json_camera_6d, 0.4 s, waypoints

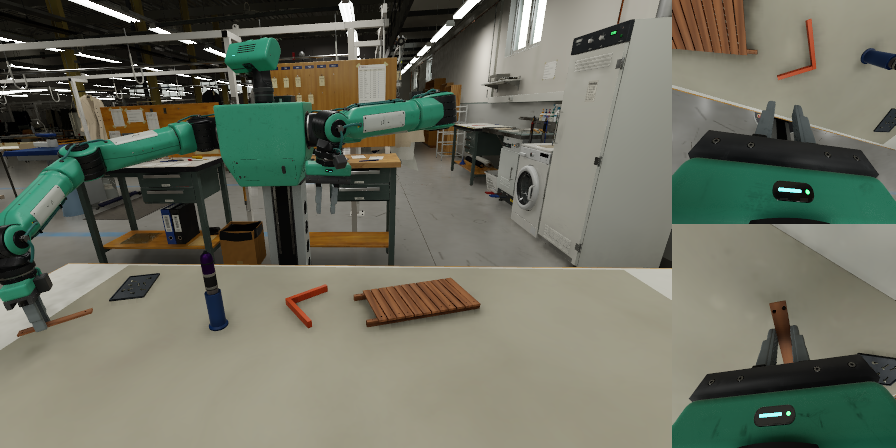R -698 234 774, 11 93 34, -49 -24 84, 19. L -27 -41 858, -7 92 38, -99 -1 -14, 26. Base. Camera 515, -4 -94 -33
{"right": {"position": [-0.698, 0.234, 0.774], "rotation": [-0.864, 0.258, -0.432, -0.491, -0.244, 0.836], "gripper": 0.019}, "left": {"position": [-0.027, -0.041, 0.858], "rotation": [0.124, 0.382, -0.916, -0.990, -0.014, -0.140], "gripper": 0.026}, "base": [0.000, 0.000, 0.000]}

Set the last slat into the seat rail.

{"right": {"position": [-0.621, 0.178, 0.800], "rotation": [-0.741, 0.608, -0.284, -0.463, -0.157, 0.872], "gripper": 0.000}, "left": {"position": [-0.072, -0.041, 0.860], "rotation": [-0.208, 0.386, -0.899, -0.940, -0.334, 0.074], "gripper": 0.032}, "base": [0.000, 0.000, 0.000]}
